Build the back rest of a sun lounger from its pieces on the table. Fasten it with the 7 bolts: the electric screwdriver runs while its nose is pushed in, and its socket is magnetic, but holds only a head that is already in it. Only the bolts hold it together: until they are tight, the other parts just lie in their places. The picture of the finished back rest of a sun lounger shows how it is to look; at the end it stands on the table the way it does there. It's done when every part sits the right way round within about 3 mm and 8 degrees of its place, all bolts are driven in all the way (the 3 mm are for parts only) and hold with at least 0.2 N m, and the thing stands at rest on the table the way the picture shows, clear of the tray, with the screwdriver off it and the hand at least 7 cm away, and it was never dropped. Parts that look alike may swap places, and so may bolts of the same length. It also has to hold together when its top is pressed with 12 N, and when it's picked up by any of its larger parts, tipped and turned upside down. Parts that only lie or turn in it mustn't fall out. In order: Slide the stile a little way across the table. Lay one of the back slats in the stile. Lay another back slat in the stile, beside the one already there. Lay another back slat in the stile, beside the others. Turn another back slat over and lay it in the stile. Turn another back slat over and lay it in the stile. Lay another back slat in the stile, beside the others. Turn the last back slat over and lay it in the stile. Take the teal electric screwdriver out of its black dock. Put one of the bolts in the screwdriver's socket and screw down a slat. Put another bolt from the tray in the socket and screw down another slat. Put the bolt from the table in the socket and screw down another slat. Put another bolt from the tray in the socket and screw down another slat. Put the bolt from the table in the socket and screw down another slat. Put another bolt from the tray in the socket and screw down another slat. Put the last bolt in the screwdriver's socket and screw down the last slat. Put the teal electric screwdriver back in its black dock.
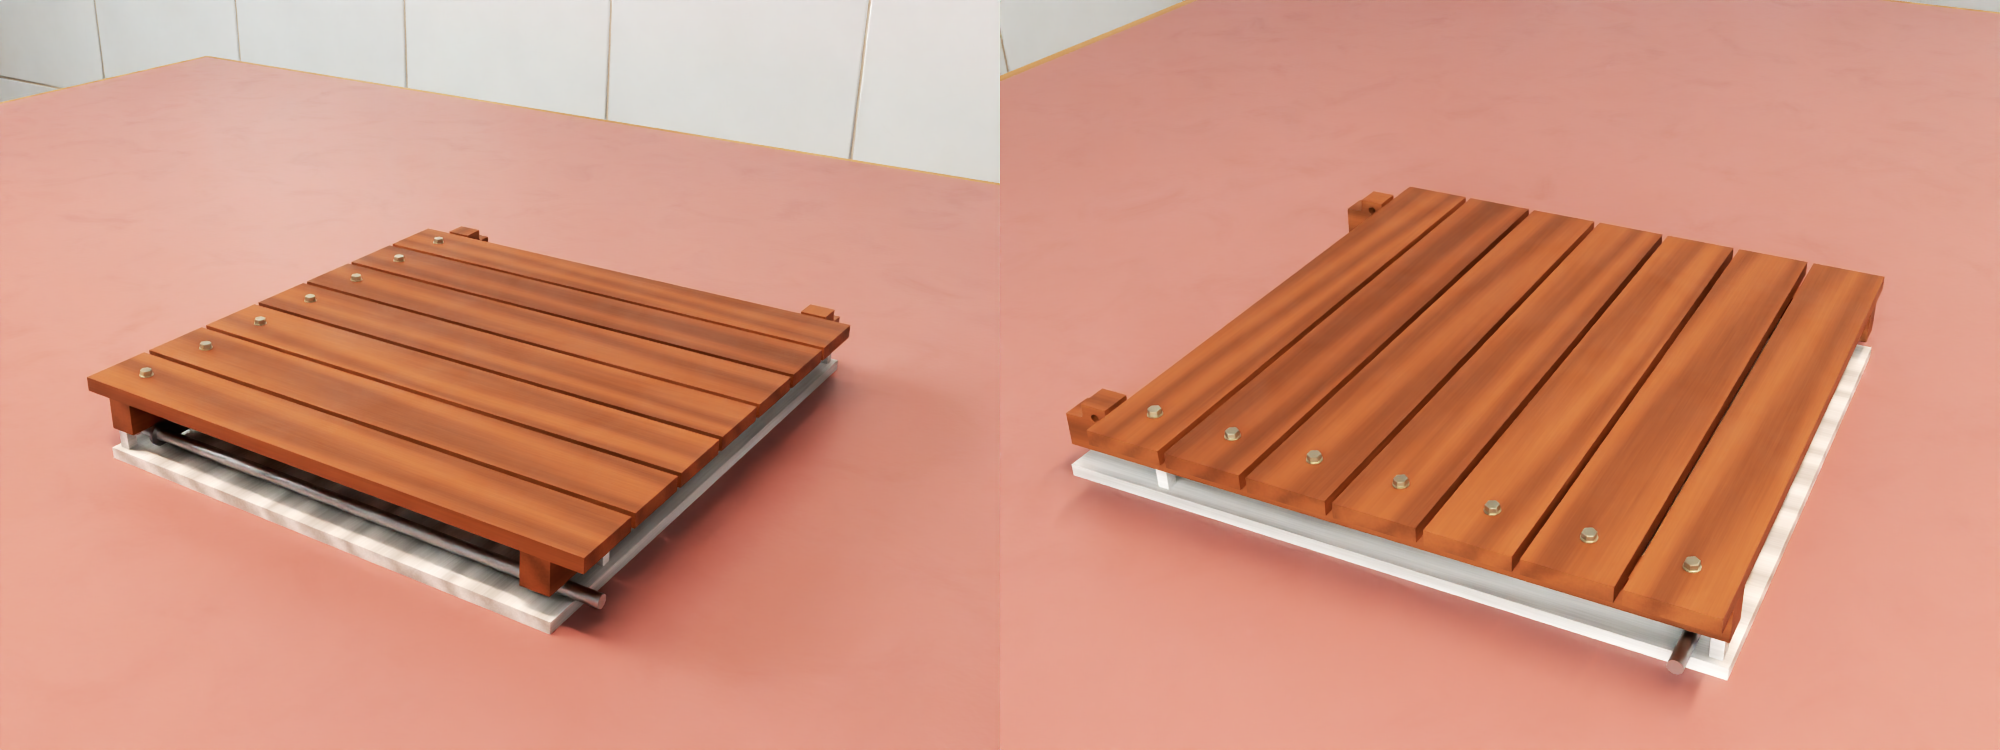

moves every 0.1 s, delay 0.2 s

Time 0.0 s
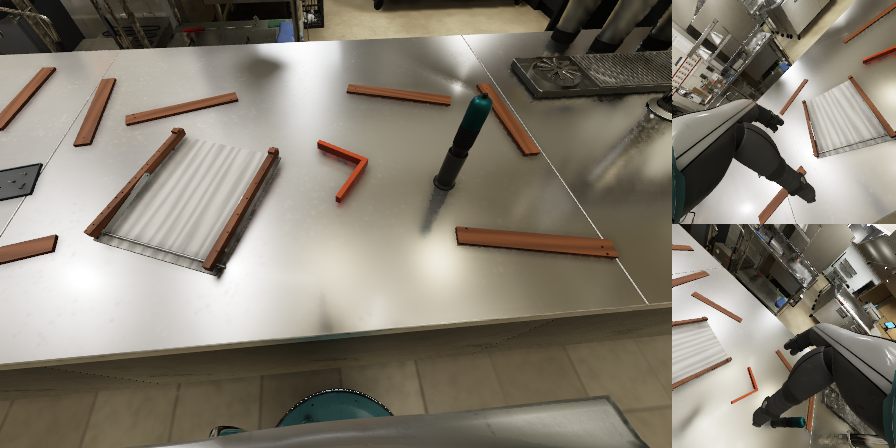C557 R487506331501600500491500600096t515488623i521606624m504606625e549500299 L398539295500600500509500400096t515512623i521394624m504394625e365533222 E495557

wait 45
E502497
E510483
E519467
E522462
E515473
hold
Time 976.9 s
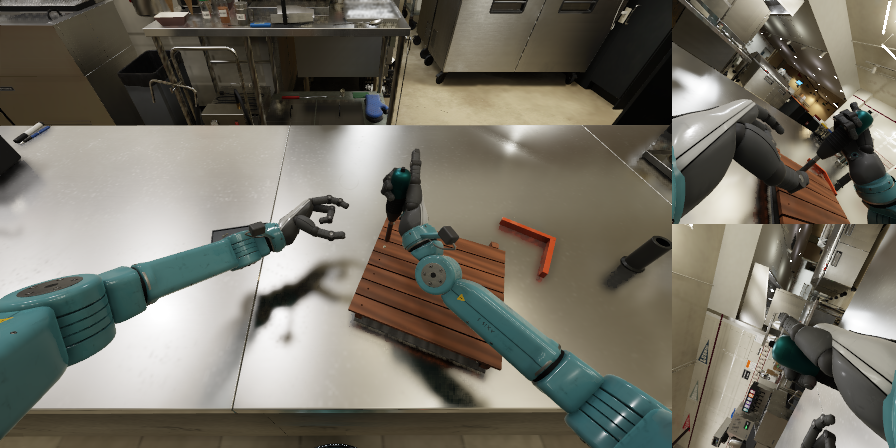C548 R520586360419459543545504589000t566597578i520529582m505525566e587604259 L504615355599503486486505401046t515496623i515413622m506457575e417584286 E500548

R516469484501502499500 L475507498507507512500t501488495i501510498
R517470485500502499500e547475507 L472507498507507513500i501511499
R515472486e546470510 L467508498508508514500t501490499i501512500
R511478489500501499500e534474508 L464508498509509514500i501505500
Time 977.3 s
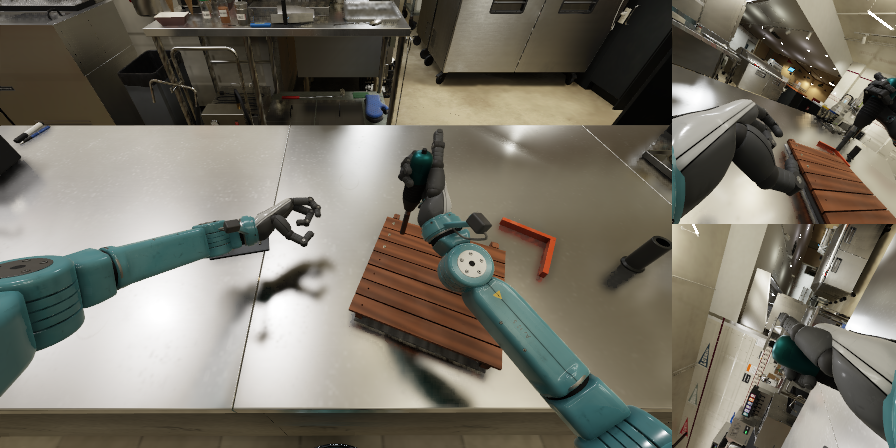C548 R526571354420460545548503588000t566597578i520529582m505525566e590606253 L490619354594525476473512405022t516480607i517429608m506457575e411577288 E500548

R507487494e521483505 L464509498509509515500t501495500i501505500
R503493497 L465509498508508515500t500494500
L466509497508508515500t500497500i500502499
R500499500 L466509497509509515500t500496497i501509496m500500498
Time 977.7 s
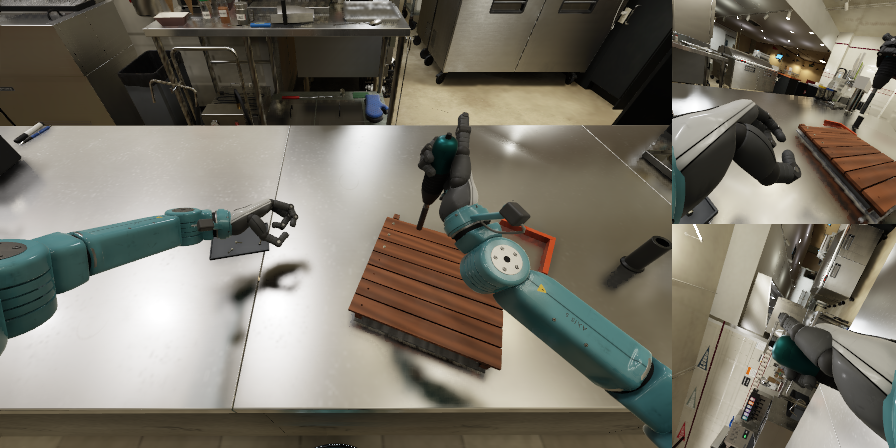C548 R531562350421460547550503587000t566597578i520529582m505525566e604596256 L475624353583547470459517411007t517470606i518439608m506457575e406571289 E500548

L466509498509509515500t502489493i503515492m500500497
L466509499509508515500t503484490i504517489m500500497
L465510498509508515500t502488494i502509495m500500497
L465510497508509515500t499503504i498492505m500500502
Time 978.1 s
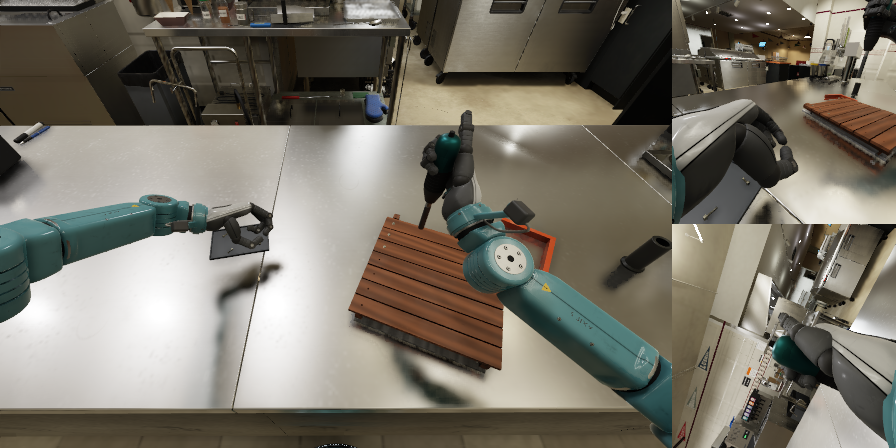C548 R532562349421460546549503587000t566597578i520529582m505525566e605596256 L459629352566568469444517419000t518463603i520449604m506457573e403566289 E500548

L467509497508509515500m500500502
L468509497508508515500m500500502
L468510496508508514500m500499502
L468509497508508514500i500499500
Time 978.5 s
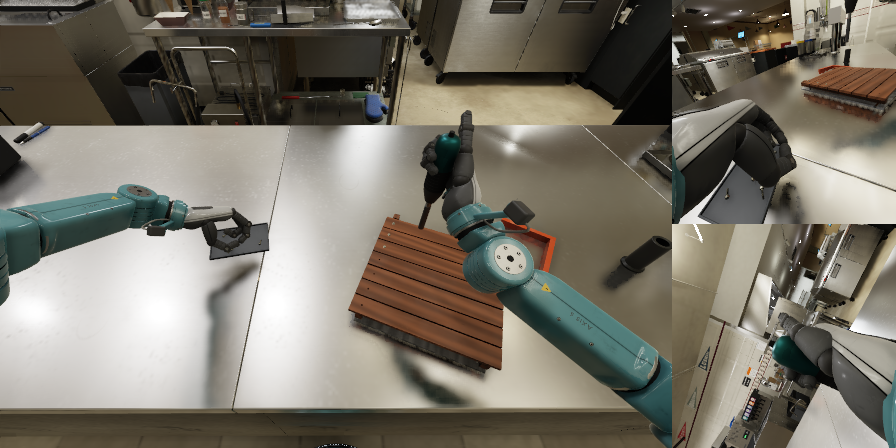C548 R532562349421460546549503587000t566597578i520529582m505525566e605596256 L444633351546584471431513428000t518462605i519445607m506457573e400562289 E500548

L468509498509508514500
L471509497508507513500
L475508497507506512500
L482505497505505509500
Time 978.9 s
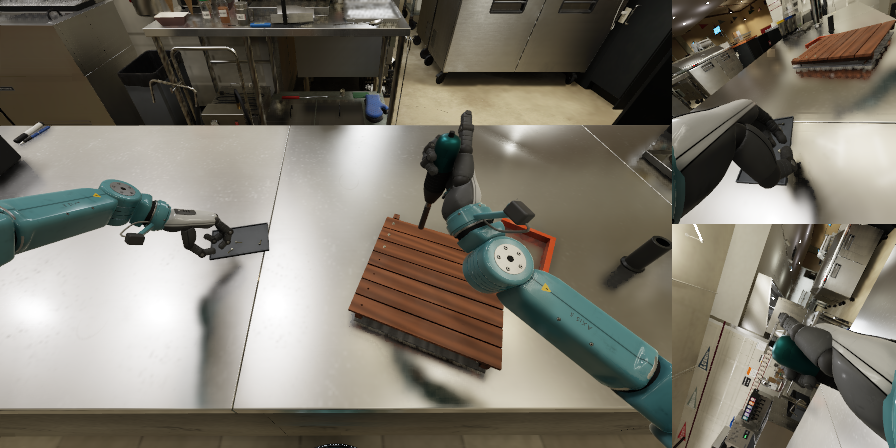C548 R532562349421460546549503587000t566597578i520529582m505525566e605596256 L431637350527594477423507437000t517464606i518442608m507456574e396559287 E500548

L488503497503503505500
L494502499
L499501500500500501500
hold
